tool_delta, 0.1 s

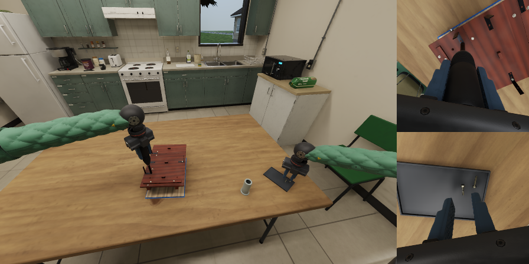R 516 684 485, 0 100 0, 83 0 -56, 26. L -255 476 467, 0 100 0, 65 0 76, 36. Base. Camera 1492, 0 60 80, 100 0 0

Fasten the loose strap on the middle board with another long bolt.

R499500498499500515500 L500499504500500500490 B500500500
